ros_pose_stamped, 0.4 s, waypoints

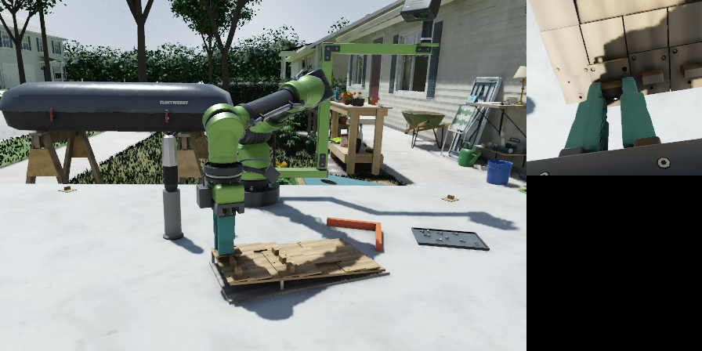R 490 -50 64, 0 0 -100, 94 33 0, 17. Camera 1157 4 359, -97 2 -24, 2 100 1
pose: {position: {x: 0.4898, y: -0.0496, z: 0.0644}, orientation: {x: 0.580, y: 0.815, z: -0.002, w: 0.001}}
gripper: {position: 0.0171}

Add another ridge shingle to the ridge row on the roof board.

pose: {position: {x: 0.4898, y: -0.0496, z: 0.0573}, orientation: {x: 0.583, y: 0.812, z: -0.002, w: 0.000}}
gripper: {position: 0.0141}
